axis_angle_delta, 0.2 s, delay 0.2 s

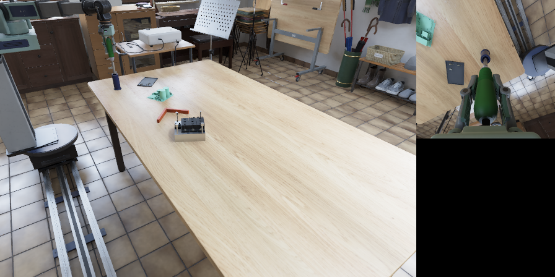R 495 -581 1003, -1 1 -100, -88 48 1, 31. Base. Camera 150 -2229 1428, 44 71 -55, 85 -52 1

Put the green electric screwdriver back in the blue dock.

position: 0.0 0.0 -6.0; rotation: -0.79 -0.61 0.04 0.1; gripper: 0.0
base: 0.0 0.0 0.0
